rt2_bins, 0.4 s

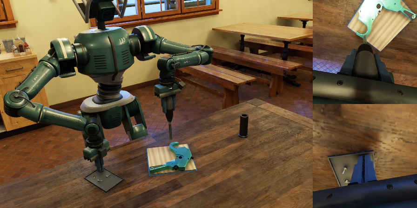R 352 -206 15, 0 0 -100, -41 91 0, 3. L 384 141 214, 0 0 -100, 0 -100 0, 36. Base. Camera 1383 -444 740, -81 43 -39, 49 87 -7

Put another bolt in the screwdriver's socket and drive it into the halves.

0 132 139 158 144 125 145 255 142 119 142 108 137 128 254 128 128 128
